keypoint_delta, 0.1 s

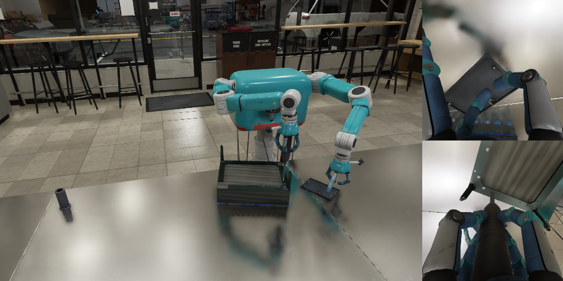R 298 548 1001, 3 100 2, 47 -3 88, 25, tips 0 -19 122, 18 0 122, 0 20 122, -19 0 122. L 544 740 1015, 1 100 0, 73 -1 -69, 7, tips 0 10 111, 96 0 109, 0 -10 111, -96 0 108. Base. Camera 793, -1 45 89, 100 3 0

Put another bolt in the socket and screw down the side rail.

R501501500506499514492500487t501524485i466505475m503463471r533505476 L500500500497500503503500497t500500500i500500500m500500500r500500500 B500500500
